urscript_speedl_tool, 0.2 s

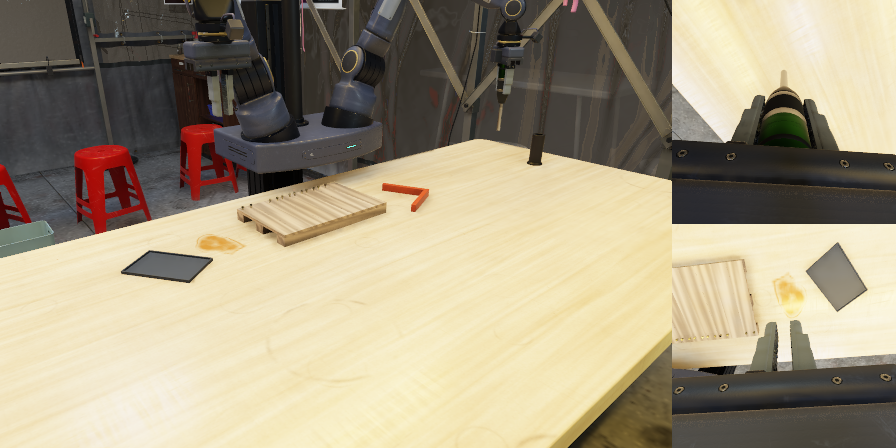R -215 176 956, -1 100 0, -78 0 -63, 12. L 499 225 1535, 0 100 1, 13 1 -99, 38. Base. Camera 477, 0 40 92, 100 0 0

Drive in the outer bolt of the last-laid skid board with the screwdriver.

speedl(in_tool([0.000, 0.002, 0.001, 0.00, 0.00, 0.00]), a=5) # right
rq_move(227) # right
speedl(in_tool([-0.216, 0.060, 0.000, -0.04, 0.04, -0.33]), a=5) # left
rq_move(191) # left
set_base([0.000, 0.000, 0.00])
